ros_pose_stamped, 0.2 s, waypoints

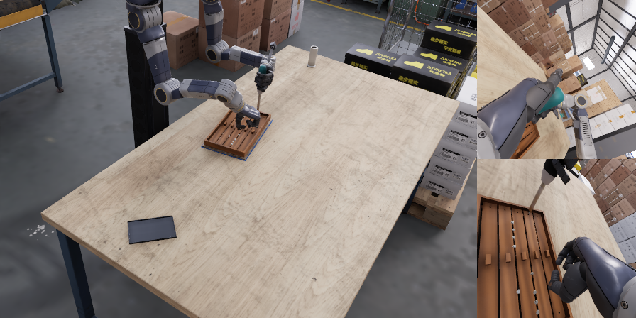R 527 -126 65, 0 0 -100, 48 88 0, 4, tips 18 33 106, 18 61 108, 6 44 75, -10 40 66, -21 39 60. L 460 1 231, -28 -94 20, -96 29 5, 0, tips 65 -96 78, 21 -45 88, 5 -38 81, -11 -36 75, -30 -55 79. Base. Camera 1277 -1450 1115, -40 68 -62, 83 55 7
right_pose: {position: {x: 0.5270, y: -0.1264, z: 0.0648}, orientation: {x: 0.247, y: 0.969, z: 0.000, w: 0.001}}
right_gripper: {position: 0.0038}
right_thumb: {thumb_x: 0.0175, thumb_y: 0.0335, thumb_z: 0.1063}
right_index: {index_x: 0.0183, index_y: 0.0608, index_z: 0.1079}
right_middle: {middle_x: 0.0063, middle_y: 0.0437, middle_z: 0.0746}
right_ring: {ring_x: -0.0096, ring_y: 0.0400, ring_z: 0.0663}
right_little: {little_x: -0.0212, little_y: 0.0391, little_z: 0.0596}
left_pose: {position: {x: 0.4598, y: 0.0010, z: 0.2306}, orientation: {x: 0.390, y: -0.497, z: 0.450, w: 0.631}}
left_gripper: {position: 0.0000}
left_thumb: {thumb_x: 0.0652, thumb_y: -0.0961, thumb_z: 0.0782}
left_index: {index_x: 0.0212, index_y: -0.0452, index_z: 0.0881}
left_middle: {middle_x: 0.0046, middle_y: -0.0381, middle_z: 0.0812}
left_ring: {ring_x: -0.0112, ring_y: -0.0358, ring_z: 0.0755}
left_little: {little_x: -0.0304, little_y: -0.0546, little_z: 0.0790}
base: {forward: 0.0000, left: 0.0000, turn_left: 0.000}

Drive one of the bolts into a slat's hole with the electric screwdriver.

right_pose: {position: {x: 0.5271, y: -0.1264, z: 0.0648}, orientation: {x: 0.247, y: 0.969, z: -0.001, w: 0.001}}
right_gripper: {position: 0.0040}
right_thumb: {thumb_x: 0.0172, thumb_y: 0.0338, thumb_z: 0.1064}
right_index: {index_x: 0.0181, index_y: 0.0600, index_z: 0.1077}
right_middle: {middle_x: 0.0063, middle_y: 0.0438, middle_z: 0.0747}
right_ring: {ring_x: -0.0096, ring_y: 0.0400, ring_z: 0.0664}
right_little: {little_x: -0.0211, little_y: 0.0391, little_z: 0.0604}
left_pose: {position: {x: 0.4609, y: 0.0009, z: 0.2270}, orientation: {x: 0.391, y: -0.498, z: 0.449, w: 0.630}}
left_thumb: {thumb_x: 0.0647, thumb_y: -0.0954, thumb_z: 0.0797}
left_index: {index_x: 0.0212, index_y: -0.0447, index_z: 0.0825}
left_middle: {middle_x: 0.0047, middle_y: -0.0397, middle_z: 0.0766}
left_ring: {ring_x: -0.0112, ring_y: -0.0361, ring_z: 0.0728}
left_little: {little_x: -0.0303, little_y: -0.0547, little_z: 0.0786}
base: {forward: 0.0001, left: -0.0002, turn_left: 0.000}
